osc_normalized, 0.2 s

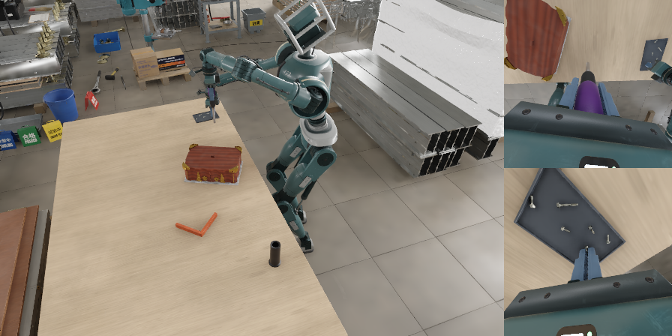R 505 -352 15, 0 0 -100, -27 -96 0, 3. L 479 -36 314, 0 0 -100, 0 -100 0, 35. Base. Camera 375 1562 1185, -4 -76 -65, -100 7 -2

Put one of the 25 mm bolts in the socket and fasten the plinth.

[0.002, -0.002, 0.000, 0.000, 0.000, 0.000, 0.88, 0.000, 0.000, 0.000, 0.000, 0.000, 0.000, 1.00, 0.000, 0.000, 0.000]
